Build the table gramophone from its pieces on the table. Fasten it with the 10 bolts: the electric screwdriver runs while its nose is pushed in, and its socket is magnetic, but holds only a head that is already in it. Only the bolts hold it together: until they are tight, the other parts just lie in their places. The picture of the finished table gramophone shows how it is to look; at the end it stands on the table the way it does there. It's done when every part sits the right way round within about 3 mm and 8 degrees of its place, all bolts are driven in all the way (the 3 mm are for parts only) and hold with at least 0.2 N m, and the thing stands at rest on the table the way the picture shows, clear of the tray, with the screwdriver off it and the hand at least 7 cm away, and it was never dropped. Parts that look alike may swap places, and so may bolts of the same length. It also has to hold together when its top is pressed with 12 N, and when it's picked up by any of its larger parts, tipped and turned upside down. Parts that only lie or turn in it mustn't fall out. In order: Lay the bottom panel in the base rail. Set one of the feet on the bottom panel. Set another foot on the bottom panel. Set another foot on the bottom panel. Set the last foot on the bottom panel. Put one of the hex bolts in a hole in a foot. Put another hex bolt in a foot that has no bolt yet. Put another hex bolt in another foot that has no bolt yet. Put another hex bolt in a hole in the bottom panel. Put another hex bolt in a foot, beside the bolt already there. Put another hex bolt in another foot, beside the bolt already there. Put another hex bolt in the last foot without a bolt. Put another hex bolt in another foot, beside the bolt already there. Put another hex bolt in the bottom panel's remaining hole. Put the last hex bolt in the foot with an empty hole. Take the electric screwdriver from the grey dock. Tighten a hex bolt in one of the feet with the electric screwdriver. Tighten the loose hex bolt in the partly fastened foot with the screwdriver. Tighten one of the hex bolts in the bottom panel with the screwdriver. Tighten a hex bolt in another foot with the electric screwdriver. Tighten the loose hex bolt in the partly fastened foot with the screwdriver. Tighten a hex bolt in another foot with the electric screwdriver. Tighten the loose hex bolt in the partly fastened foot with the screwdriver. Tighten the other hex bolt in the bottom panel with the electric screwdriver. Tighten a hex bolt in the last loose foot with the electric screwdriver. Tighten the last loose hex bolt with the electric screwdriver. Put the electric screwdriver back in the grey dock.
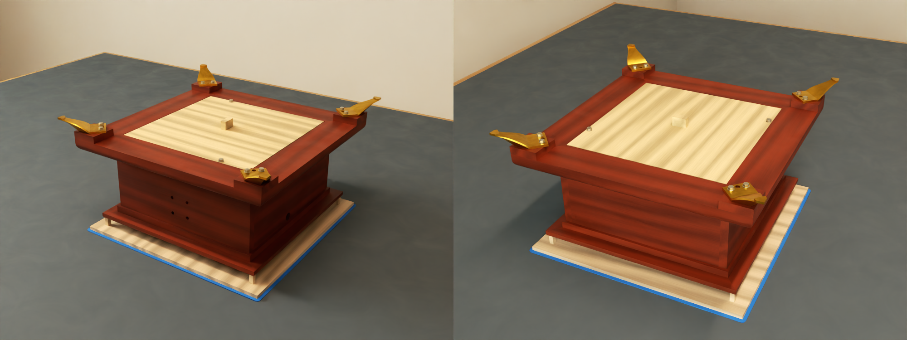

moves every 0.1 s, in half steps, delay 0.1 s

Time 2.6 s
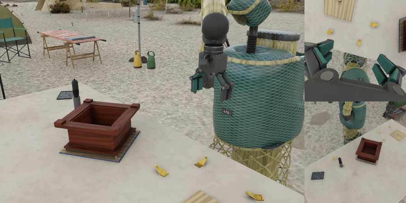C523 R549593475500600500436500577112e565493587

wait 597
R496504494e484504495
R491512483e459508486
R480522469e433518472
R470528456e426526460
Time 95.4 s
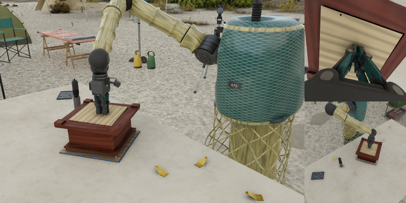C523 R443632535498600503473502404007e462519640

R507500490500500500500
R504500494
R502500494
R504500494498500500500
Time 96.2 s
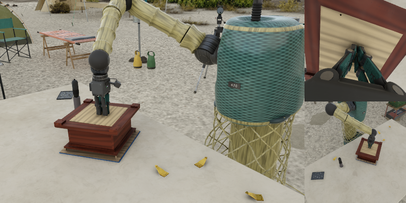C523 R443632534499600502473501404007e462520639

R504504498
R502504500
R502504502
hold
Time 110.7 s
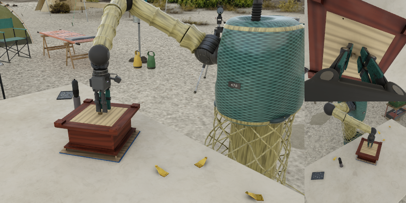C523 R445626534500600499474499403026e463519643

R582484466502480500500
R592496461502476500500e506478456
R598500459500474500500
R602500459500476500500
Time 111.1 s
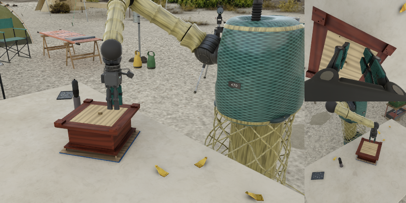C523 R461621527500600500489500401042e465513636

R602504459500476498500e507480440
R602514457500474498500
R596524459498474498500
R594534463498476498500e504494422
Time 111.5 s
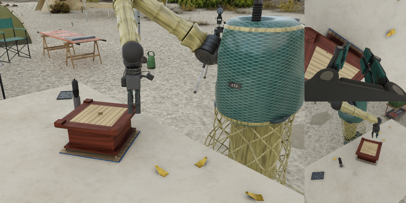C523 R482622518500600500508500400042e467508623

R592540463500478498500
R590546461500478498500e507502408
R588548461498476500500
R588550463498476500500
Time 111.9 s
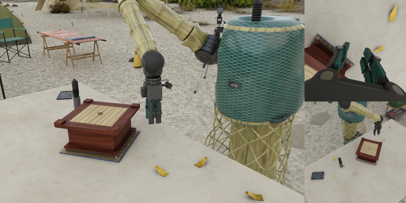C523 R502630509500600501525501403042e469507604

R588550463498478498500e515514401
R588550463500478498500
R588550465500478498500e524518395
R592548465498478498500
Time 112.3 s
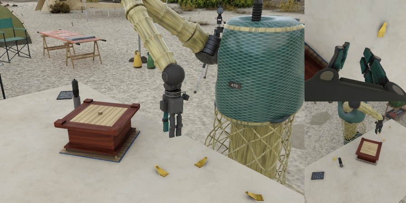C523 R521641501500600501541501409042e473508581

R590548465498478500500e535522400
R586546468498478500500
R574546472498482498500
R559544475498486498500
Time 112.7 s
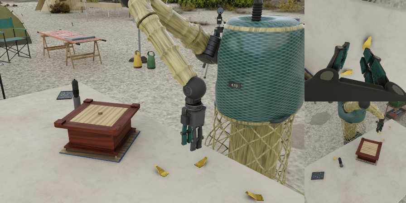C523 R540652494499600501556501417042e481512559

R539542482500490500500e519530445
R520538491500494500500
R506526496
hold
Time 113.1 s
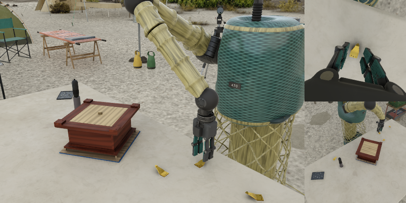C523 R549661490500600501562501422042e486518546

hold
hold
hold
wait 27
R502508500
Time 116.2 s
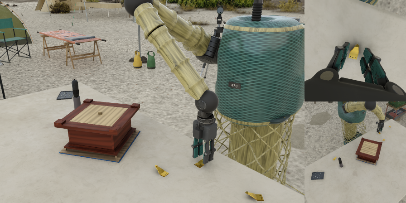C523 R549662489500600500562500422042e486519545

R502518500
R502522500
R502518500498500500494
R500514500
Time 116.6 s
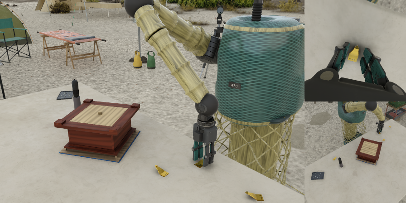C523 R549666489500600500562500422042e486520543

R498512500500500500500
R498508500
R500504500
hold
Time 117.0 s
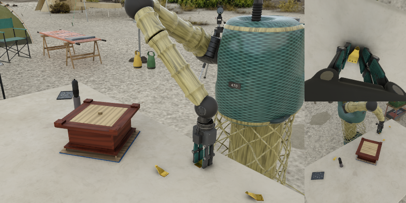C523 R549668489500600500562500422036e487522542

R502502500500500500496
hold
hold
R500502500500500500488
hold
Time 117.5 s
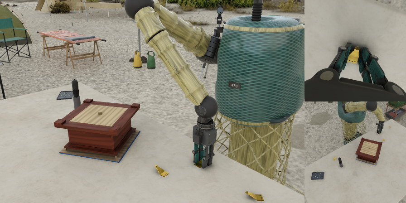C523 R549668489500600500562500422032e487522542

hold
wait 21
R498492502
R496478502500502500500
R486464501500510500500e486482529
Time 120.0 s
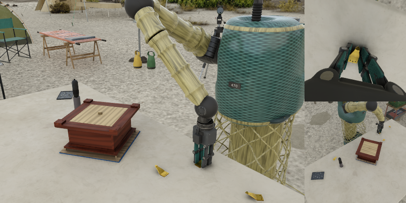C523 R549667489500600500562500422028e486521542

R472458501500518500500
R452454497500528500500
R436450497500538500500
R424446498500546500500e472472573
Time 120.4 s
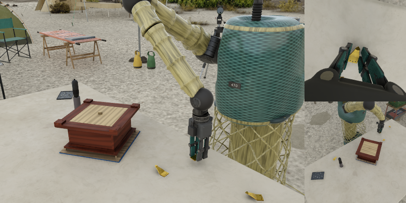C523 R543659490500600500552500414028e483516551

R414444499502550500500
R410444499502554500500
R408444499500556502500e482474571
R406446501500556502500
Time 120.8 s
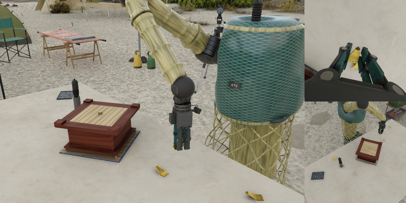C523 R525647490501600500517500401028e478510567

R404446499500554502500
R406448499502554500500
R408446501502556500500e495482554
R408446501500556502500
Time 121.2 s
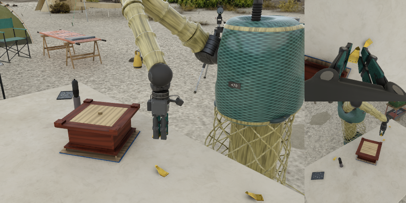C523 R504635490501600500475500403028e475505582

R406450499500556502500
R404456497502556502500e500488530
R402462497502558502500
R406478499500556502500
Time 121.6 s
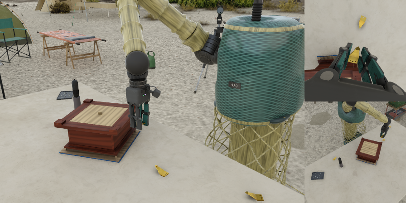C523 R484624491501600500437500422028e475502592

R418498500500548502500
R444514497500532502500
R472524499500518500500
R490522501
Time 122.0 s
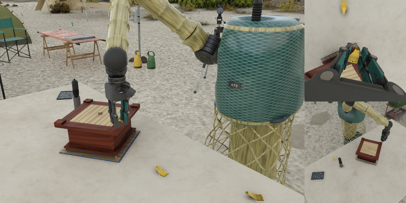C523 R466623491501600500414500448028e474502593

hold
hold
hold
hold
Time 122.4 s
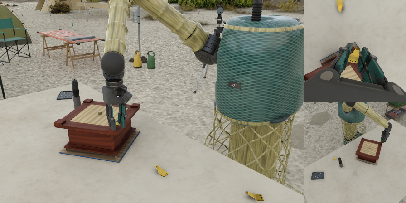C523 R465626491501600500413501451028e474503592

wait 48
R500500500
R498506508500500502500
R493510514
R493514514e491508512
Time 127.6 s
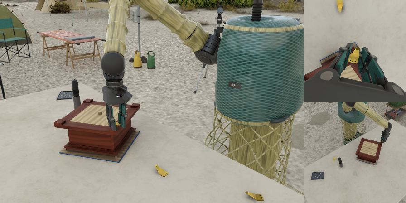C523 R465626491500600500413500451028e474503592

R493516512500502500500
R496514506
R498508502
R500506500
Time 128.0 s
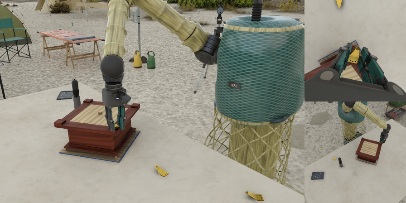C523 R463629494500600500412500452028e472504593

R502506500
hold
hold
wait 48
R500504500500500500515
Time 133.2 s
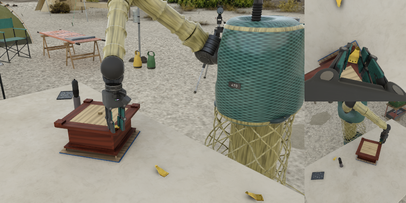C523 R463630494500600500413500452028e472505593

R500504500500500500509
hold
hold
hold
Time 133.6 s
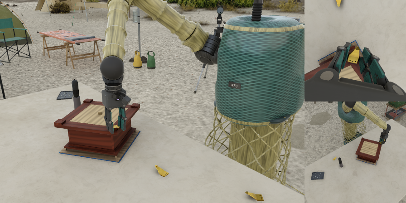C523 R463630494500600500413500452037e472505593

R502502500
hold
hold
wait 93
R500492500
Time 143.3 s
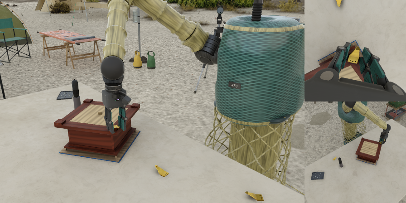C523 R463630494500600500413500451037e472505593

R500476500
R508458496500504500500
R518446491500510500500
R518458491e501494514
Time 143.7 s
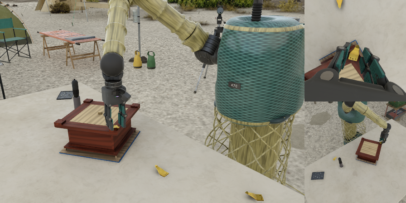C523 R463626494500600500412500452037e474502594

Re475524525
R500500500e460544528
Re458548528
Re459550526
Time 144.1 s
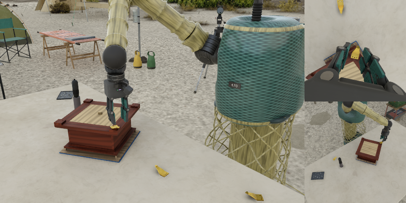C523 R466620493500600500410500455037e471505598

Re463550524
Re465552522
Re467554522
Re467554520
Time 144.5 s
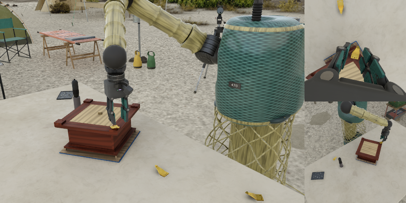C523 R466620493500600500411500455037e463516603

Re469554518
R502500500500502500500e471554517
Re473556515
Re475556513
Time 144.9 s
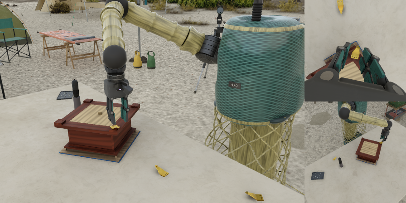C523 R466620493500600500410500456037e456528607

R508498496500504500505e482546507
R539492484500520500500
R572488472500536500500e510484460
R594496461500544500500
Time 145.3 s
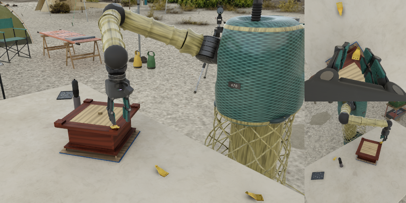C523 R469620491500600500407500462042e453536607

R600512457500548500500e522476431
R596524457500550500500
R594530459500550498500e526480423
R594530459500550498500e526484421
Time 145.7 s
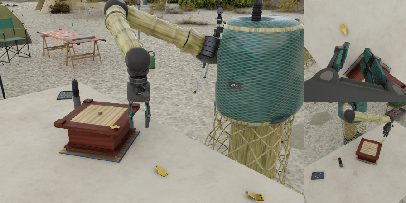C523 R489622482499600500400499496042e457530593

R594534461500548500500
R594536461498548500500e536488420
R594534461498548500500
R596536459498548498500e545492414
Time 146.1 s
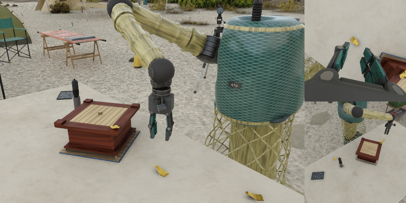C523 R509629473499600500406499533042e464526575

R598536455498548498500e549494410
R598540455500550500500
R594536457500550500500e561496411
R594532457498548500500
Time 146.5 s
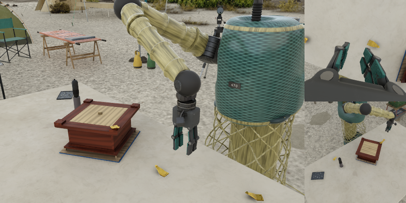C523 R530637463499600501424499565042e476524555

R596532457498548498500e566500419
R596534459498548498500e570502422
R594534459498548500500e574504424
R592532461498548500500
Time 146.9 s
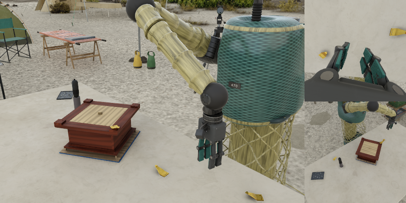C523 R550645454500600500452500588042e490524536

R594532459498550500500e582506428
R594534459500548500500
R588538463500544498500
R574538470498538500500e571514452
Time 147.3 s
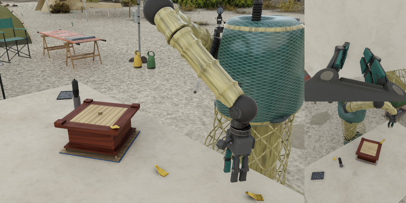C523 R570652445499600501487499599042e508525520

R555536479498528500500
R531532488498516500500
R514528493498508498500
R506516498
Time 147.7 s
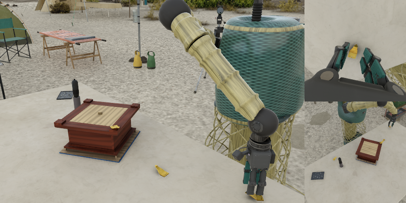C523 R583660439499600500508500600042e521529511

hold
hold
hold
hold
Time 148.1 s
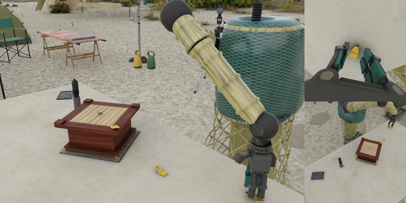C523 R584662439500600500510500600042e521530510

hold
hold
R500500500
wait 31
R500508500
R500518500500500502500
R502522500e504512492
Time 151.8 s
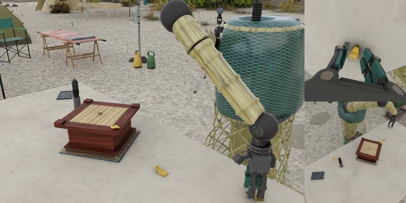C523 R583663439500600500510500600042e521530510

R502518500500500500493
R500516500
R500512500
R502508500
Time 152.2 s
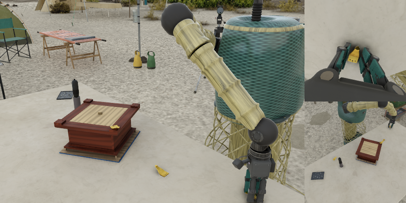C523 R584667439500600500510500600035e522533508

hold
hold
R500502500500500500497
hold
R500502500500500500487
